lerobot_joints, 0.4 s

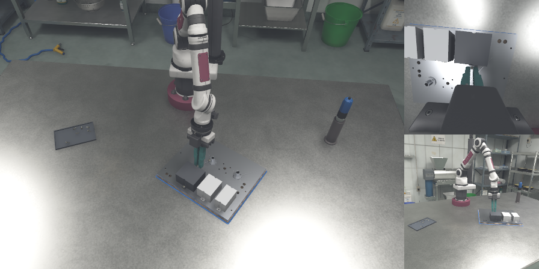R joints -16 33 120 -23 20 59, 376 88 52, 20 -4 -98, -49 -87 -7, 6. Camera 1034 167 965, -65 -7 -76, -10 99 0
{"j1.pos": -16.4, "j2.pos": 33.0, "j3.pos": 120.0, "j4.pos": -23.5, "j5.pos": 20.3, "j6.pos": 58.7, "grip.pos": 8}

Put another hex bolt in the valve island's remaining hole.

{"j1.pos": -16.4, "j2.pos": 35.0, "j3.pos": 119.4, "j4.pos": -25.0, "j5.pos": 18.4, "j6.pos": 61.1, "grip.pos": 0}
